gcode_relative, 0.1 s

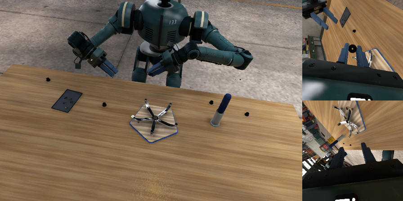R 479 -180 207, 14 78 -61, -41 -52 -75, 46. L 440 -1 208, 19 -79 -58, -31 52 -80, 21. Base. Camera 1185 67 808, -68 -5 -73, -15 99 6

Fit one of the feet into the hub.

T1 G91 G1 X5.1 Y-6.2 Z-11.6 A-4.5 B-3.4 C0.6 S46.2
T2 G91 G1 X2.7 Y13.4 Z-7.7 A1.0 B6.3 C7.0 S0.1
